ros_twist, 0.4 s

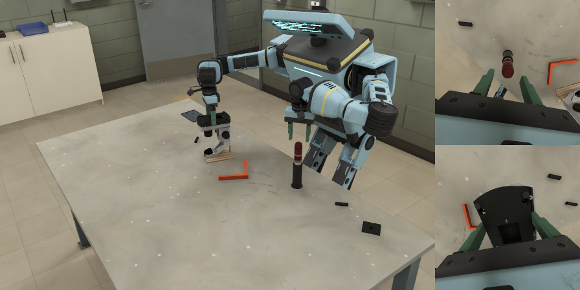R 516 -242 212, 0 1 -100, -33 -94 -1, 95. L 372 184 234, 0 0 -100, 57 -82 0, 56. Base. Camera 1374 1207 983, -46 -75 -48, -83 55 -6

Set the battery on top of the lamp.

right_twist: {linear: {x: -0.009, y: -0.023, z: -0.004}, angular: {x: 0.00, y: 0.00, z: 0.00}}
right_gripper: {position: 0.085}
left_twist: {linear: {x: 0.000, y: 0.000, z: 0.000}, angular: {x: 0.00, y: 0.00, z: 0.00}}
left_gripper: {position: 0.056}
cmd_vel: {linear: {x: 0.000, y: 0.000}, angular: {z: 0.000}}
